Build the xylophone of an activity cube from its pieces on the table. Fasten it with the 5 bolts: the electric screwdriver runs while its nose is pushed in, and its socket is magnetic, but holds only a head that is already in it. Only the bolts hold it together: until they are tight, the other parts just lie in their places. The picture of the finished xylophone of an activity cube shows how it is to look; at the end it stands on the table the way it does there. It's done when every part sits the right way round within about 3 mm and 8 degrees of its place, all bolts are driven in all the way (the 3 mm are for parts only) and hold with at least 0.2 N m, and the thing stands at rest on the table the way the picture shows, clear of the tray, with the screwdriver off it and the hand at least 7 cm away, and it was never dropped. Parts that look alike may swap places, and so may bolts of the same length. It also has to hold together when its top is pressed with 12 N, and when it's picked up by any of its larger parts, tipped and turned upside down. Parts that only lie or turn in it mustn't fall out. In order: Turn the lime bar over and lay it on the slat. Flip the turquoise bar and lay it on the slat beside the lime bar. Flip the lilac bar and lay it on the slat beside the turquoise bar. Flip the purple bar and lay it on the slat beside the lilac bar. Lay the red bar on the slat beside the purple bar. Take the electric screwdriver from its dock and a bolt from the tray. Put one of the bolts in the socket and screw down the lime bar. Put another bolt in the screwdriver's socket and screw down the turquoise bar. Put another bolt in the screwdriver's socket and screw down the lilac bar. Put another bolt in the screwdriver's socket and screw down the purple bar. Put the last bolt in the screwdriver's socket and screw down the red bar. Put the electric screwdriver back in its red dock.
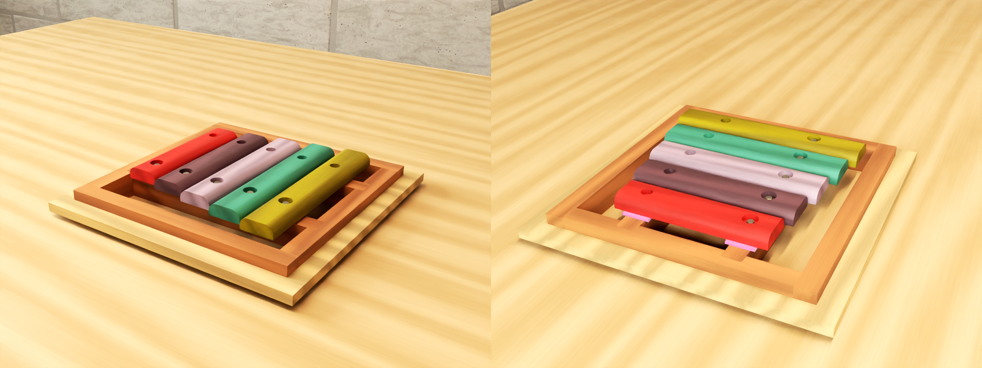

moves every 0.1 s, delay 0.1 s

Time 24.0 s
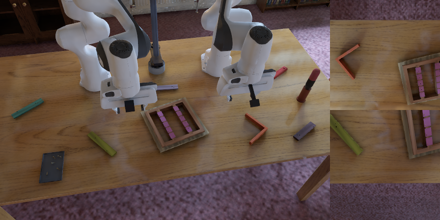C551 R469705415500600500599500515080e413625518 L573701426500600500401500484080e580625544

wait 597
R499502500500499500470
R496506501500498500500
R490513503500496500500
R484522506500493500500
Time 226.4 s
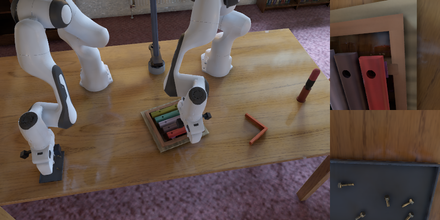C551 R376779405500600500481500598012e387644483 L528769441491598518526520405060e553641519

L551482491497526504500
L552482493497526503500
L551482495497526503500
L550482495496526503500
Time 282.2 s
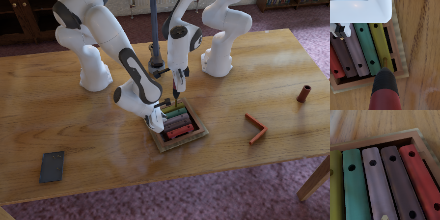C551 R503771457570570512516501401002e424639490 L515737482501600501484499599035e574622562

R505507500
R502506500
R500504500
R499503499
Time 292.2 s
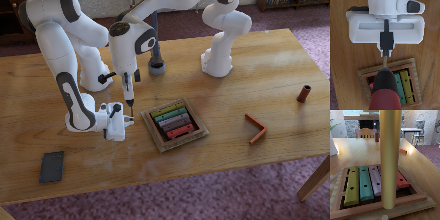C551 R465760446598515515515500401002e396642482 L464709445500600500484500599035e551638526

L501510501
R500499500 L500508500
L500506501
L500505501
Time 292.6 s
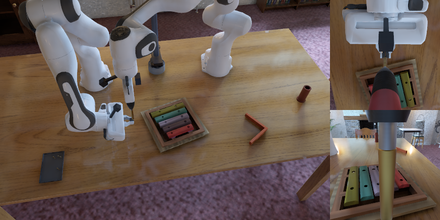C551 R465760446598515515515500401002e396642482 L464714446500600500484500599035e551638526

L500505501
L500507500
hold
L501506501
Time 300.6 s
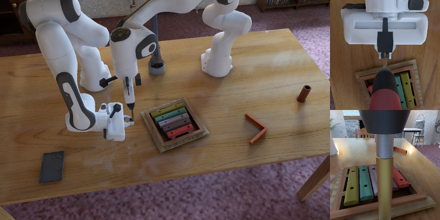C551 R465760446598515515515500401012e396642482 L464715446500600500484500599035e551638526

hold
hold
hold
hold
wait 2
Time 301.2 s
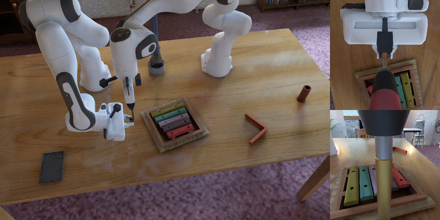C551 R465760446598515515515500401015e396642482 L464715446500600500484500599035e551638526

R496499499 L501496500
R490498497 L501491501
R479497496 L508490504
R471497495498499500500 L516494508
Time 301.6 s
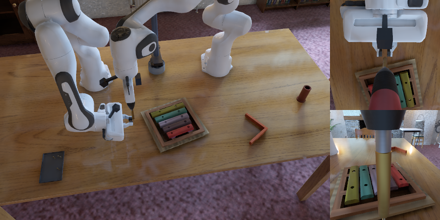C551 R463760446598515515515500401015e395642483 L464714446500600500484500599035e551638526

R469497492493498503500 L529498513
R473498489487497505496 L539500520
R475498485480495508500 L545502524
R472500482474493511500 L548506526
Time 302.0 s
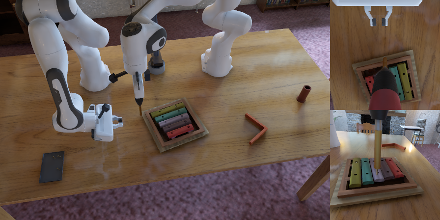C551 R451759442597520515517491402015e392640486 L476713452500600500484500599035e558631534

R469500480470491513500 L550508526
R468502480470489513500 L550508526
R467502480470486514500 L549510525
R468503480471484514500 L547512525
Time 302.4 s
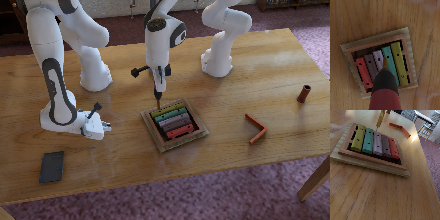C551 R438759435589542514534457416011e393636491 L496716463500600500484500599035e568624550

R468504479472483514500 L543513522
R468506480473482515500 L537513518
R467506479474480515500 L527514513
R467507479476478515500 L516514508
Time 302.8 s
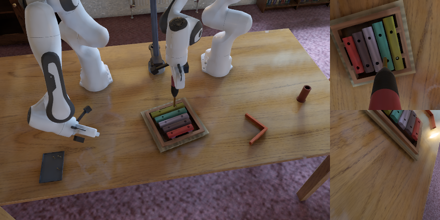C551 R424761426575565512561438451011e394634494 L515722472500600500484500599035e575622563

R466508479478477515500 L507512503
R466509480479476516500 L502509501
R467510480481475516500 L500504500
R470510479482474516500 L500501500
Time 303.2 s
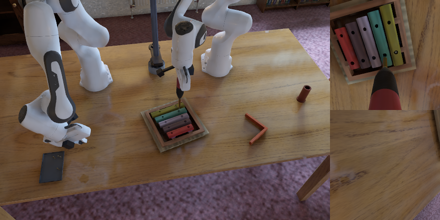C551 R409764418555583509583445497011e394635493 L519728474500600500484500599035e576622563

R470510479484473516500
R469510480486472517500
R467510481488471517500
R468511481490471517500
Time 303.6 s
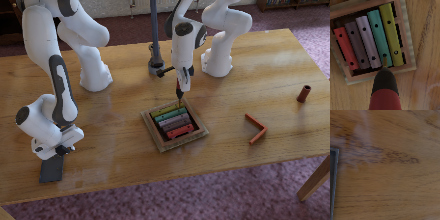C551 R396768409531595506585469542011e393637489 L519728474500600500484500599035e576622563

R471511482492473516500
R476511483494476515500
R482511486496482511500
R488514491498489507500
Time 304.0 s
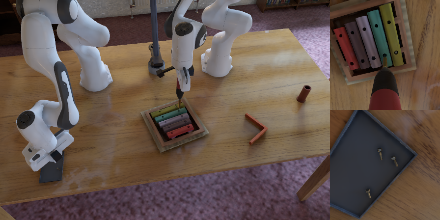C551 R383772401507600502565494575011e393641484 L519728474500600500484500599035e576622563

R493515496499494504500
R498515499
R500511500
hold
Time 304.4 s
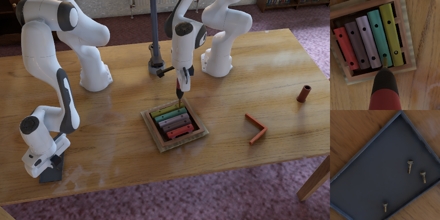C551 R380778399501600500556500583011e393645480 L519728474500600500484500599035e576622563

hold
hold
hold
hold
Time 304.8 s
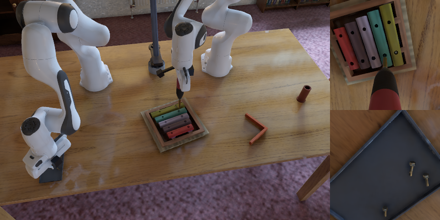C551 R380779399500600500557500582011e393646479 L519728474500600500484500599035e576622563

hold
hold
hold
hold
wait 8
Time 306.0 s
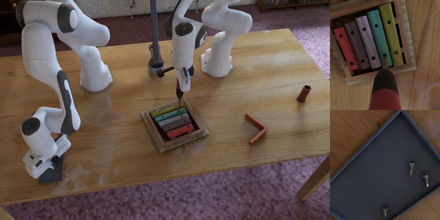C551 R380779399500600500557500582011e393646479 L519728474500600500484500599035e576622563

hold
hold
hold
hold
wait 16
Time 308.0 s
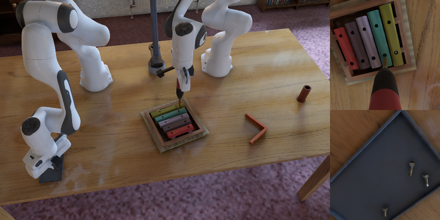C551 R380779399500600500557500582011e393646479 L519728474500600500484500599035e576622563

hold
hold
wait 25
R500502500 L500500500
R499508500 L500504499
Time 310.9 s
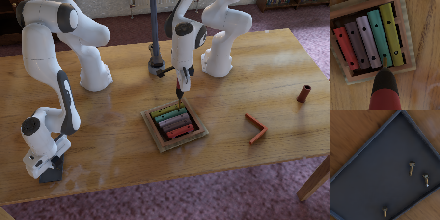C551 R380779399500600500557500582011e393646479 L519728474500600500484500599035e576622563

R499513501 L500508499
R499514501500499500500 L500508499
R500512500 L500507500
R500509500 L499506500
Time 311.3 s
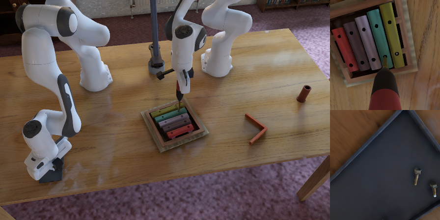C551 R379784399500600500556500583011e393648477 L519731474500600500484500599035e575622561

R500506500 L499506500
L500504500
R500501499 L501503500
hold
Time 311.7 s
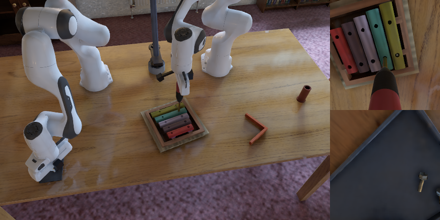C551 R379786399500600500556500583011e392650475 L519734474500600500484500599035e574622559

R500501500
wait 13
R500500500500500500489
hold
hold
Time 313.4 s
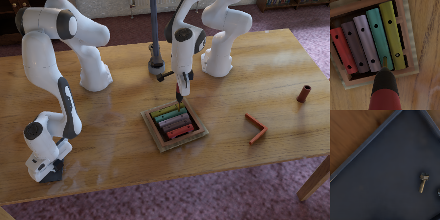C551 R379786399500600500556500583011e392650475 L519734474500600500484500599035e574622559

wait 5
R499500500
R496500500
R492500499
R492500499
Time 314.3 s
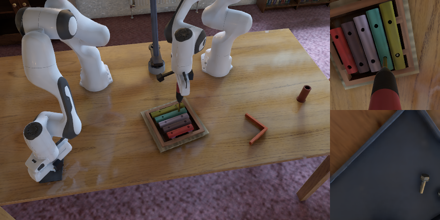C551 R378786399500600500556500583006e391650475 L519734474500600500484500599035e574622559

R495500499500500500514
R499500500500500500505
hold
hold
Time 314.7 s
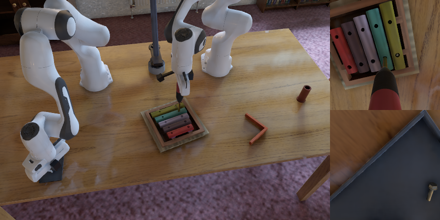C551 R377786399500600500556500583019e391651475 L519734474500600500484500599035e574622559

hold
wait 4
R502500499
R505500497
R507500495
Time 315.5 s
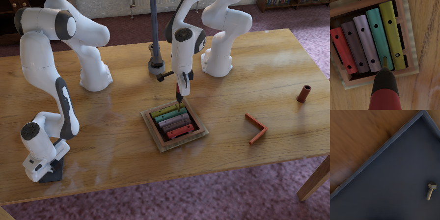C551 R377786398500600500556500583011e391651475 L519734474500600500484500599035e574622559

R508500494
R506500496
R503500498
hold
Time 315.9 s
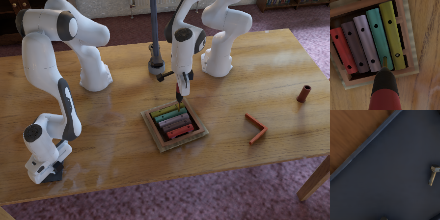C551 R380786396500600500556500583011e392651474 L519734474500600500484500599035e574622559

hold
hold
hold
R501500500
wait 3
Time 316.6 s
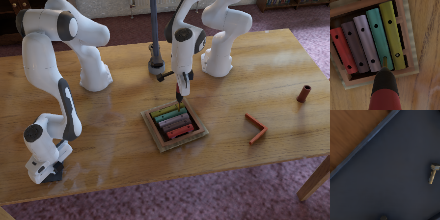C551 R380786396500600500556500583011e392651474 L519734474500600500484500599035e574622559

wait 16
R500500500500500500489
L500500500
L499502501
L500504501
L500504500
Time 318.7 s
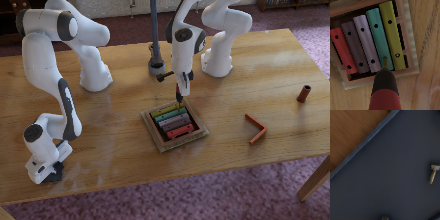C551 R380786396500600500556500583002e392651474 L519735474500600500484500599035e574622559

L501505500
L500504500
R500497500
R500491500
